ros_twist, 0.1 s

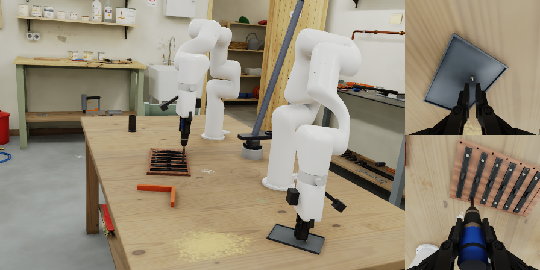R 380 101 181, 1 -1 -100, 0 -100 1, 31. L 234 718 41, 4 -1 -100, 28 96 1, 9. Camera 873 1490 560, -37 -89 -27, -93 36 7

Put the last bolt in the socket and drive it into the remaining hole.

right_twist: {linear: {x: -0.011, y: 0.001, z: -0.030}, angular: {x: 0.00, y: 0.00, z: 0.00}}
right_gripper: {position: 0.000}
left_twist: {linear: {x: -0.012, y: 0.000, z: -0.040}, angular: {x: 0.00, y: 0.00, z: 0.26}}
left_gripper: {position: 0.010}
